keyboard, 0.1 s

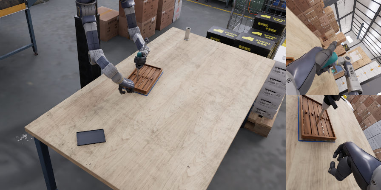R -28 1053 1329, 0 100 0, 88 0 47, 4, tips 18 33 106, 18 61 108, 6 44 75, -10 40 66, -21 39 60. L -1 899 1493, -75 -23 -62, -64 2 77, 0, tips 65 -97 78, 21 -42 86, 5 -34 76, -11 -31 69, -30 -51 77. Base. Camera 1115, 4 62 78, 100 -7 0

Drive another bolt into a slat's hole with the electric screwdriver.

L> a1 r4 s1
